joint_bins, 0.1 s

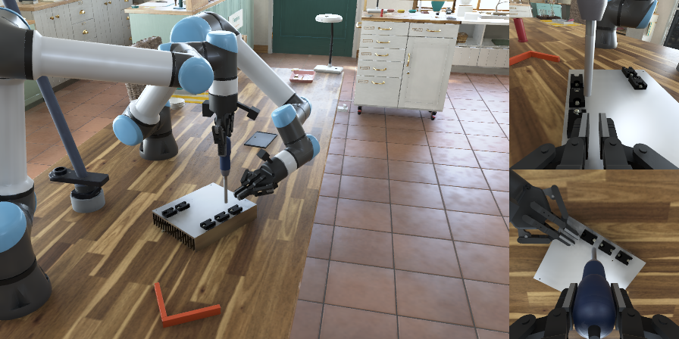R joints 31 10 91 100 90 31, 464 -17 265, -1 -1 -100, 0 -100 1, 34. L joints 7 38 92 67 36 27, 500 40 89, -61 -74 -27, -78 62 7, 10. Camera 802 -1122 781, -20 87 -46, 97 22 0

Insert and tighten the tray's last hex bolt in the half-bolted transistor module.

127 130 127 129 128 127 72 122 120 138 139 137 145 30
